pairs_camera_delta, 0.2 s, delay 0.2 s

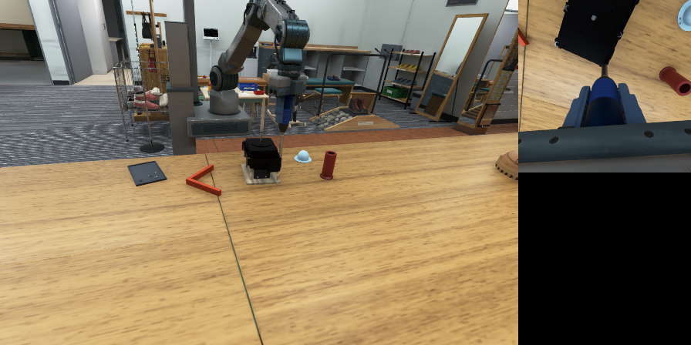R 76 -166 809, -6 88 47, 76 -26 60, 33. Base. Camera 458, 6 -88 -47

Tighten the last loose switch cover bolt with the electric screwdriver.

position x=+0 y=+4 z=+2 rotation rx=-0.1 ry=+0.0 rz=+0.1 grip=-10 | base forward=+0 left=+0 turn_left=+0.0
